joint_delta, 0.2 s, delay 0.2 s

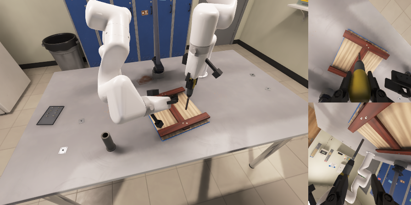R joints 33 32 -35 98 69 106 13, 504 -73 217, -46 80 -38, -67 -60 -45, 50. L joints 33 4 2 105 1 70 75, 469 41 268, 0 -1 -100, 64 -77 1, 34. Camera 940 -231 658, -69 14 -71, 22 98 -2

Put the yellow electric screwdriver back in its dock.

R501524527474562520763499 L500500500499500501500466
